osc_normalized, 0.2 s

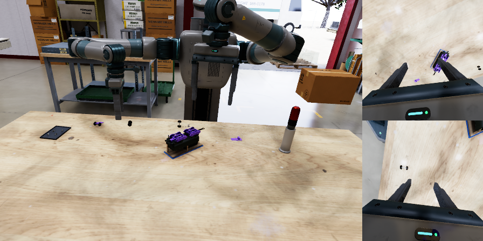R 465 -387 108, 0 0 -100, 98 19 0, 77. L 674 -4 277, 1 0 -100, -25 -97 -1, 105. Base. Camera 1369 -67 527, -90 -4 -44, -7 100 4

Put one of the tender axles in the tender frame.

[-0.180, 0.048, -0.053, -0.002, -0.004, 0.000, -0.03, -0.202, -0.077, -0.131, -0.006, -0.001, -0.367, -0.59, 0.000, 0.000, 0.000]
